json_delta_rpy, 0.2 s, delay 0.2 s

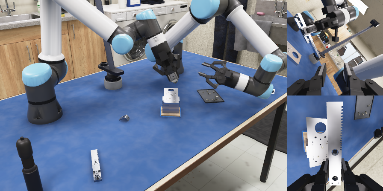R 407 39 172, 43 19 -88, 57 71 42, 22. L 463 197 173, -84 -49 26, -6 54 84, 37. Camera 1119 -760 592, -68 59 -44, 66 75 -1

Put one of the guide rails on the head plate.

{"right": {"position": {"x": -1.2, "y": -7.3, "z": -6.5}, "rotation": {"roll": -3.0, "pitch": 7.1, "yaw": -1.5}, "grip": 0.00}, "left": {"position": {"x": 0.0, "y": 0.1, "z": 0.0}}}
